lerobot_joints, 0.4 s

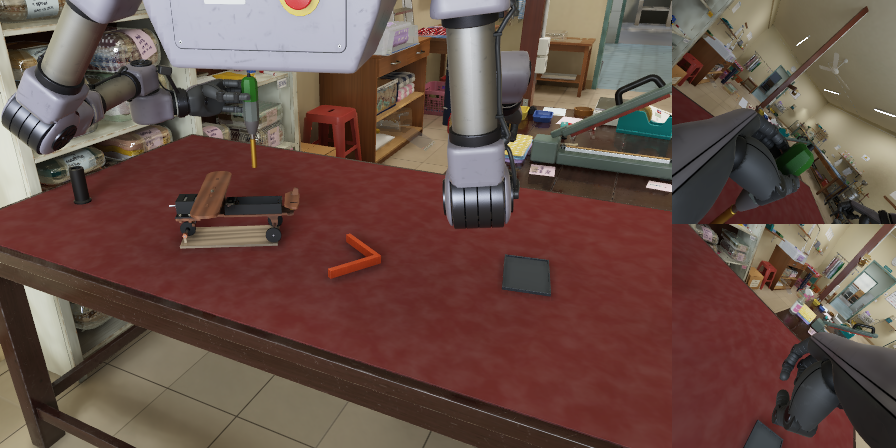R joints -2 8 121 6 -82 4, 450 -299 1002, 0 0 -100, 100 0 0, 5, tips 16 32 108, 22 60 110, 5 44 74, -11 40 66, -27 38 60. L joints -1 39 99 125 -49 3, 483 237 1108, -2 -100 -5, -100 2 -7, 27, tips 15 -25 124, 22 -67 125, 5 -67 125, -13 -67 121, -31 -62 110. Torso joints 592. Base. Camera -733 -234 1391, 88 20 -43, 21 -98 -1
{"right_j1.pos": -2.1, "right_j2.pos": 7.8, "right_j3.pos": 120.9, "right_j4.pos": 6.1, "right_j5.pos": -81.8, "right_j6.pos": 3.9, "right_grip.pos": 5, "right_thumb_x.pos": 15.6, "right_thumb_y.pos": 32.3, "right_thumb_z.pos": 108.3, "right_index_x.pos": 22.1, "right_index_y.pos": 60.1, "right_index_z.pos": 109.6, "right_middle_x.pos": 5.0, "right_middle_y.pos": 43.9, "right_middle_z.pos": 73.7, "right_ring_x.pos": -11.3, "right_ring_y.pos": 40.3, "right_ring_z.pos": 65.7, "right_little_x.pos": -27.1, "right_little_y.pos": 37.7, "right_little_z.pos": 59.6, "left_j1.pos": -1.0, "left_j2.pos": 39.3, "left_j3.pos": 99.0, "left_j4.pos": 124.7, "left_j5.pos": -48.5, "left_j6.pos": 2.8, "left_grip.pos": 28, "left_thumb_x.pos": 15.4, "left_thumb_y.pos": -25.0, "left_thumb_z.pos": 124.1, "left_index_x.pos": 22.3, "left_index_y.pos": -67.5, "left_index_z.pos": 125.4, "left_middle_x.pos": 5.0, "left_middle_y.pos": -67.0, "left_middle_z.pos": 125.1, "left_ring_x.pos": -12.5, "left_ring_y.pos": -66.6, "left_ring_z.pos": 121.4, "left_little_x.pos": -31.1, "left_little_y.pos": -61.7, "left_little_z.pos": 109.6, "t1.pos": 592.5, "forward.pos": 0.0, "left.pos": 0.0, "turn_left.pos": 0.0}

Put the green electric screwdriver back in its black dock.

{"right_j1.pos": -2.0, "right_j2.pos": 7.9, "right_j3.pos": 120.9, "right_j4.pos": 6.3, "right_j5.pos": -81.7, "right_j6.pos": 4.0, "right_grip.pos": 5, "right_thumb_x.pos": 15.6, "right_thumb_y.pos": 31.8, "right_thumb_z.pos": 108.2, "right_index_x.pos": 22.4, "right_index_y.pos": 60.2, "right_index_z.pos": 109.6, "right_middle_x.pos": 5.0, "right_middle_y.pos": 43.9, "right_middle_z.pos": 73.4, "right_ring_x.pos": -11.4, "right_ring_y.pos": 40.1, "right_ring_z.pos": 65.4, "right_little_x.pos": -27.1, "right_little_y.pos": 37.7, "right_little_z.pos": 59.7, "left_j1.pos": 3.4, "left_j2.pos": 19.0, "left_j3.pos": 104.5, "left_j4.pos": 91.3, "left_j5.pos": -43.2, "left_j6.pos": 20.3, "left_grip.pos": 13, "left_thumb_x.pos": 20.7, "left_thumb_y.pos": -56.9, "left_thumb_z.pos": 112.1, "left_index_x.pos": 21.3, "left_index_y.pos": -48.4, "left_index_z.pos": 119.4, "left_middle_x.pos": 5.0, "left_middle_y.pos": -57.4, "left_middle_z.pos": 121.6, "left_ring_x.pos": -14.5, "left_ring_y.pos": -63.5, "left_ring_z.pos": 120.6, "left_little_x.pos": -32.1, "left_little_y.pos": -61.5, "left_little_z.pos": 109.6, "t1.pos": 592.6, "forward.pos": 0.1, "left.pos": 0.2, "turn_left.pos": 0.0}
